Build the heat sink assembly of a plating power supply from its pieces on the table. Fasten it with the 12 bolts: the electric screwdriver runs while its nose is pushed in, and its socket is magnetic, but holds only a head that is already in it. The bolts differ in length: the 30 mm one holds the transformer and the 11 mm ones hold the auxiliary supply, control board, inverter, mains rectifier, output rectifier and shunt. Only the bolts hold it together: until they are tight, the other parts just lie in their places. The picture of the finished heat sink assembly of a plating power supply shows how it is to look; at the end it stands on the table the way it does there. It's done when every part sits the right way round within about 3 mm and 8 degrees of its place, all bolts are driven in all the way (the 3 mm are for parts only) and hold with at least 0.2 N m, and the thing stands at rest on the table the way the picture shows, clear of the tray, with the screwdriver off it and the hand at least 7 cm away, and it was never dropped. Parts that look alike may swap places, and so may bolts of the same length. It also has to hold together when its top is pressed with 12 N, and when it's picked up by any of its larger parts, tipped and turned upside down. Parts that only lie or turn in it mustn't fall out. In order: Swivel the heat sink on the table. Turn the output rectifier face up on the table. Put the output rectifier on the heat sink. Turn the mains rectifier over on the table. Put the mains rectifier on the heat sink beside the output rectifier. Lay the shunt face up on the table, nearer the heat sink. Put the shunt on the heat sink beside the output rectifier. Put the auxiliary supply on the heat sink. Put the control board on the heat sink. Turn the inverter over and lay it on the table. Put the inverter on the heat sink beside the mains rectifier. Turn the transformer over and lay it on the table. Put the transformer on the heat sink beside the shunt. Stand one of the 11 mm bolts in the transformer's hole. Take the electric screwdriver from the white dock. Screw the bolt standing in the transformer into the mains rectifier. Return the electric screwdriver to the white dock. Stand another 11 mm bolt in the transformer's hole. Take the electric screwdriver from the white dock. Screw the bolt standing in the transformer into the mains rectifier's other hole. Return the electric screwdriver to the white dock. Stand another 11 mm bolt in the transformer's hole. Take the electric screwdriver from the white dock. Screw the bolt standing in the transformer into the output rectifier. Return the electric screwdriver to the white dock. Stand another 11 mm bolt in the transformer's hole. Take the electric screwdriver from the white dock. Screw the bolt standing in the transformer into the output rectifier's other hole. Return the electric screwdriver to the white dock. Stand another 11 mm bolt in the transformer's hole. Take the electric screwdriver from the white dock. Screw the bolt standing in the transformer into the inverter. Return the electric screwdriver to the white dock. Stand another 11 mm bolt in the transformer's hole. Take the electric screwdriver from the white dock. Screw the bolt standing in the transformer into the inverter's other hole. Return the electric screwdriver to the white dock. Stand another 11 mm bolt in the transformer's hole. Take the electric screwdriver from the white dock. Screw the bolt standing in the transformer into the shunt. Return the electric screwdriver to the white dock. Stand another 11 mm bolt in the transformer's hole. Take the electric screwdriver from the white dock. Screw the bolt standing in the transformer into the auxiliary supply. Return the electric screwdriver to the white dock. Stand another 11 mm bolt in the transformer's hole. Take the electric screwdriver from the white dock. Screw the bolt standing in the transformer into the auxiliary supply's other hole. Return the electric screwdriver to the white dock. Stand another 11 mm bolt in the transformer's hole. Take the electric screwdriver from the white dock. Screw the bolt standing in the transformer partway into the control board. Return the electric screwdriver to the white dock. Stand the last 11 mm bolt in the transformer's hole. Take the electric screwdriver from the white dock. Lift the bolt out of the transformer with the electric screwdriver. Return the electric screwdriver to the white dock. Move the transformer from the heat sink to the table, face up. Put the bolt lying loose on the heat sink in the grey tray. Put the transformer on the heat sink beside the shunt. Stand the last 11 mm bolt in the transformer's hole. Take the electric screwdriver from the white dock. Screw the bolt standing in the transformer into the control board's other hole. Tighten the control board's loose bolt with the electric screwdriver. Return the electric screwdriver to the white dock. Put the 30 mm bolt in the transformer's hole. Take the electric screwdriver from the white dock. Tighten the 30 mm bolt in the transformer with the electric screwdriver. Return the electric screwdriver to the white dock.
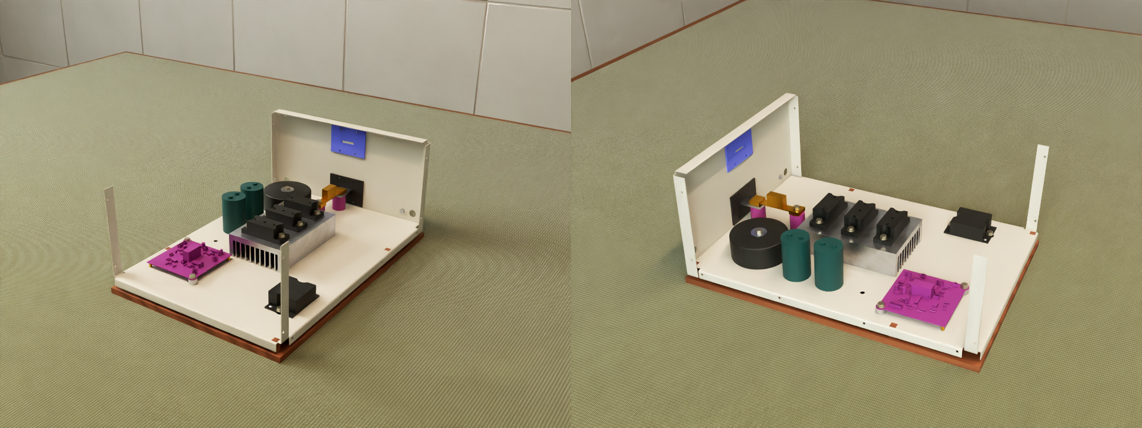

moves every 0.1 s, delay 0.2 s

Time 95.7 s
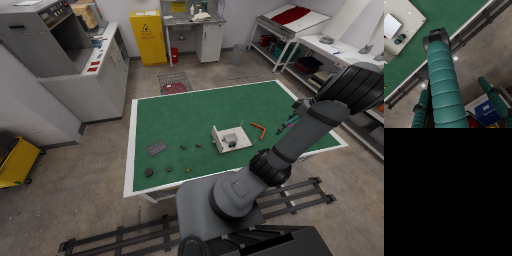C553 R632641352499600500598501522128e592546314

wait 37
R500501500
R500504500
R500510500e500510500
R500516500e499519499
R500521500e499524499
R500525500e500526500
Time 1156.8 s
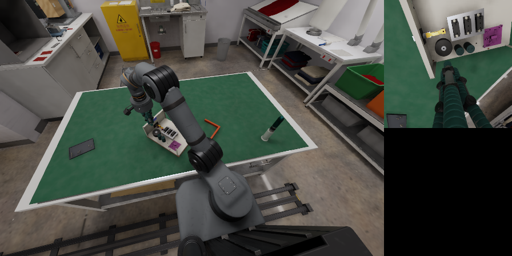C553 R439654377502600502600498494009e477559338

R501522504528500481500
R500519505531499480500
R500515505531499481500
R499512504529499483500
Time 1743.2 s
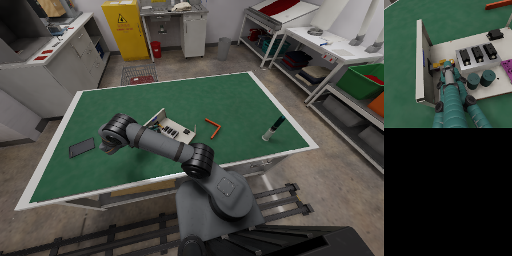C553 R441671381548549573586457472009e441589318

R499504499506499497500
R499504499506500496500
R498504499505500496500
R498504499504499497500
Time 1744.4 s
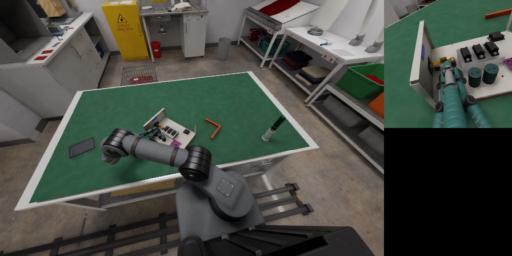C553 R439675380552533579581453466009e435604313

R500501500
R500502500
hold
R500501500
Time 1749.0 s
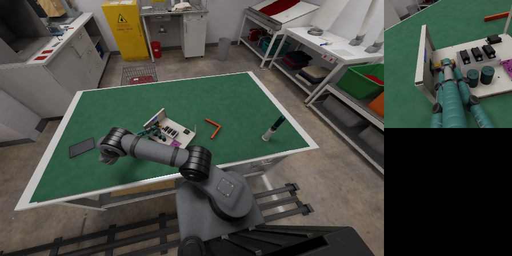C553 R439670378552533579582453467020e436600312

R523462499492501505536
R526460499491501505500
R527460499491501505500
R527459499491501505500
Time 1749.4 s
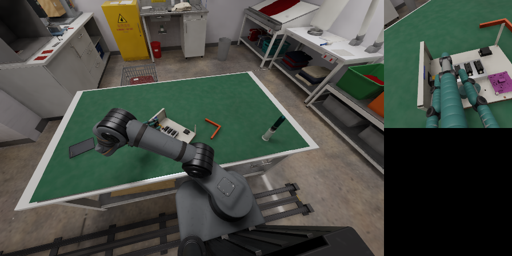C553 R447654378548545575585455472049e445578313

R527459499491501505500
R528460499491502506500
R529463500490502506500
R533470500489501506500
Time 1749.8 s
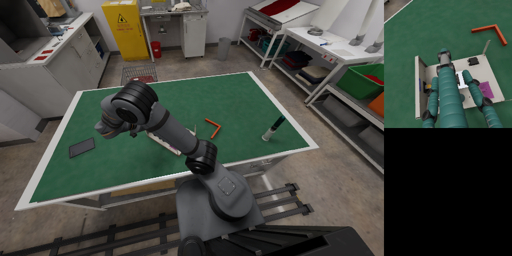C553 R459636377543559568589460478062e466556315

R537479500488501507500
R542488499486501509500
R546495499484501510500
R549499499483501510500
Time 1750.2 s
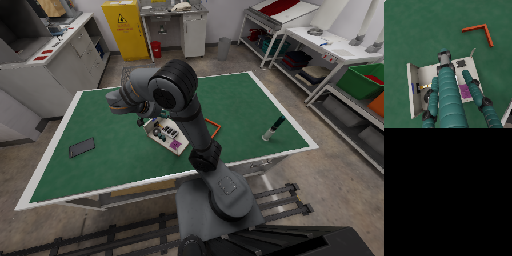C553 R474625377536575556593467485062e492543315

R549501499483501510500
R549501497483500510500
R549501497483500510500
R550501498484501510500
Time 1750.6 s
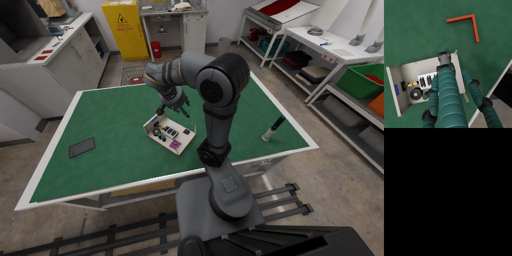C553 R495624376522591535597479491062e518539314

R550501498486501509500
R550501498490500506500
R549501499493500504500
R549500499495500503500
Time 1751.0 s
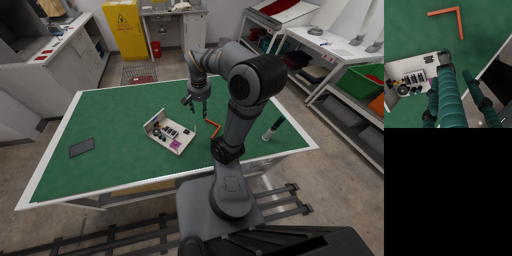C553 R514625375510598515599491494062e535539314

R550500499496500502500
R550500499496500502500
R550500499496500501500
R550500500496500501500
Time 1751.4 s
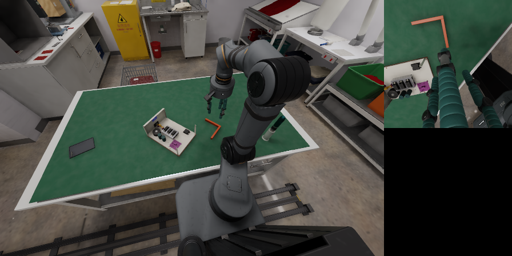C553 R538625374503600506600498495062e546539313

R550500500497500501500
R550500500498500501500
R549500499498500501500
R550500499
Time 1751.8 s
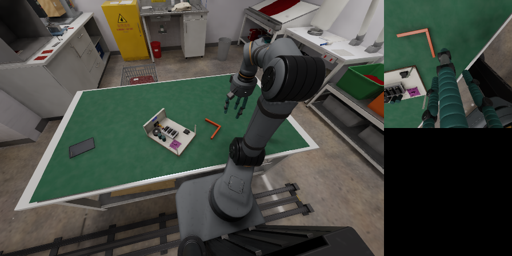C553 R557624374500600501600500495062e554539315

R550500500
R551500500
R551500499
R551500499
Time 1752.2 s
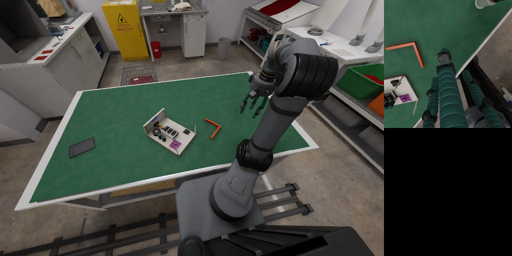C553 R582624374498600499600502495062e564540319

R551500500
R550500500
R550500499
R550501499
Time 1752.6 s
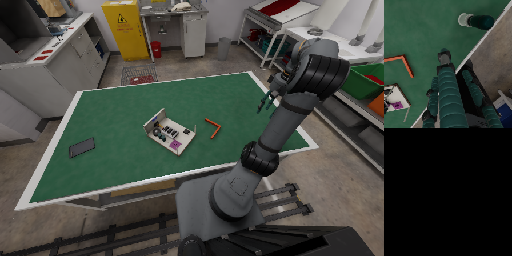C553 R604624374498600500600502495062e575543323

R546503500
R538508500
R528511500
R516510500
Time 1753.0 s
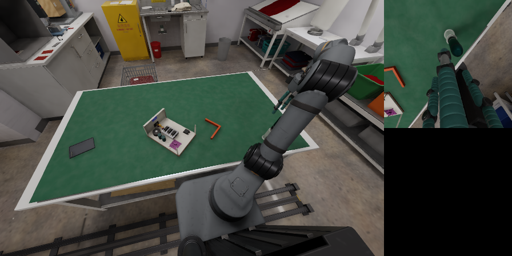C553 R625625374498600500600502495062e588549328

R507508500
R502504501
hold
R500500500
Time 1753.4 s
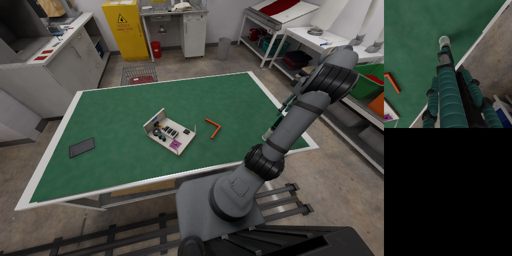C553 R631629374499600500600501495062e594552330

hold
hold
hold
R500500500500500500494
R500503500
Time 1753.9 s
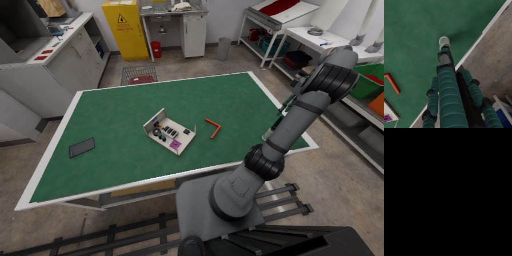C553 R632629374499600500600501495062e594552329

R499506500
R499513500
R499521500
R500529500501500499500
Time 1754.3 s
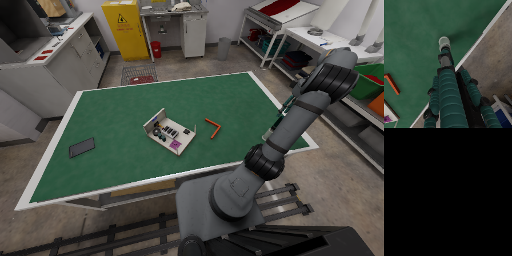C553 R631631374499600500600501495056e594552330

R500534500
R500535500
R501533500500500500500
R501528500
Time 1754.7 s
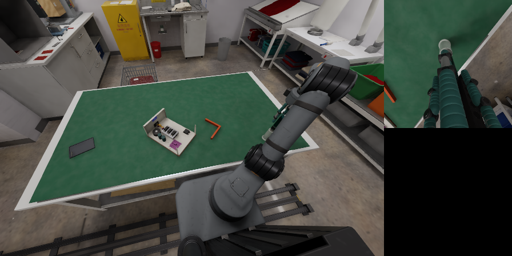C553 R631645374500600500600500495056e594553331

R500521500
R500514500
R500508500500500500460
R500504500500500500460
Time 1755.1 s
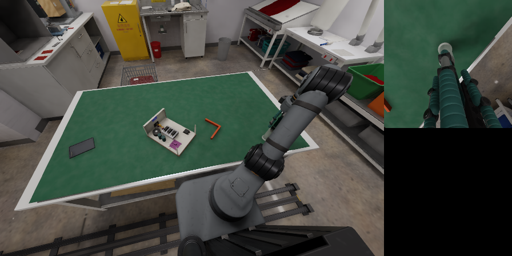C553 R631656374500600500600500495056e597556334

R501502500500500499460
R500501500500500500460
R500500500500500500462
hold
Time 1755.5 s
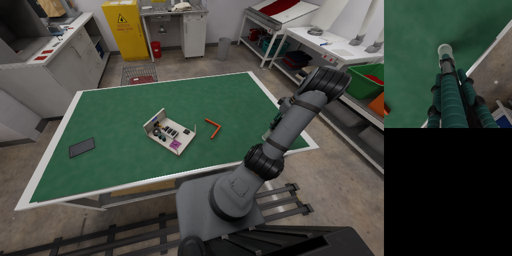C553 R632658374500600500600500495034e598557334

hold
hold
hold
hold
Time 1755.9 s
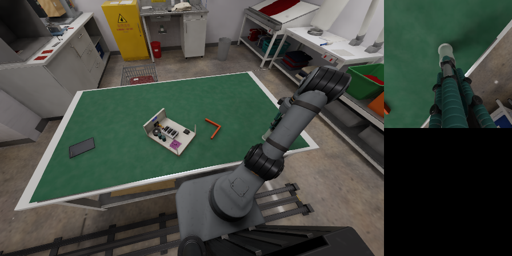C553 R631658374500600500600500495030e598557334

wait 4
R501498500
R501496500
R501491500
R500484500
R499477500
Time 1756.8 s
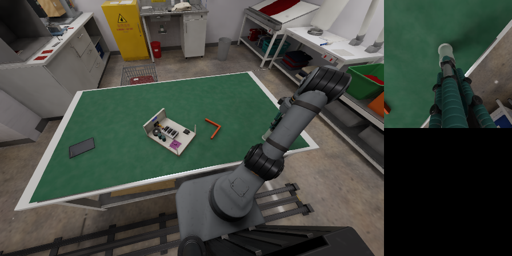C553 R631658374500600500600500495030e597556334

R500472500
R500468500
R499466500e497494491
R499468500
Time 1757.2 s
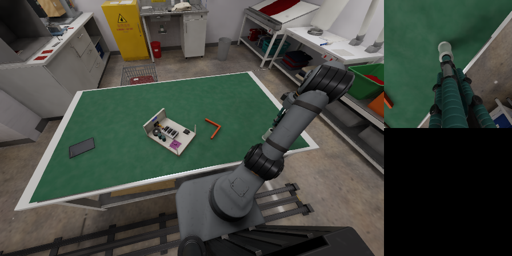C553 R632648374500600500600500495030e595554332

R500472500
R500479500
R500487500
R500493500
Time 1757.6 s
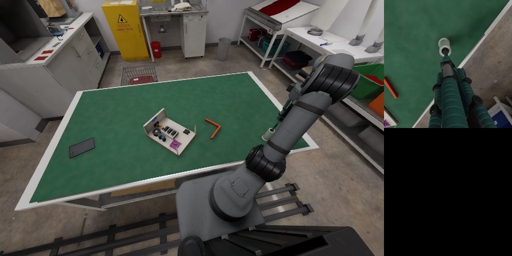C553 R631635374500600500600500495030e594552329

R500497500
hold
hold
hold
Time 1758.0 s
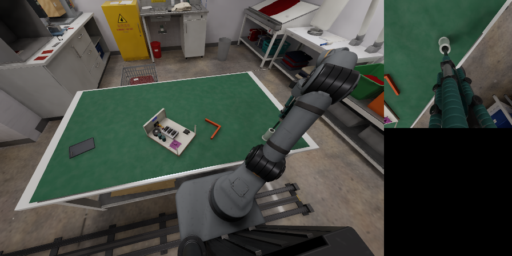C553 R631631374500600500600500495030e594552329

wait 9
R498499500
R492497500
R482495501
R470493501
R460491501
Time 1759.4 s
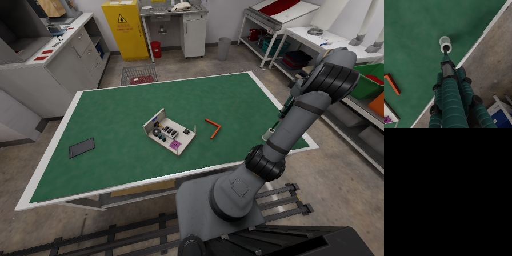C553 R629631374500600500600500495030e592551329

R453490501
R450491501
R450494502
R450497502
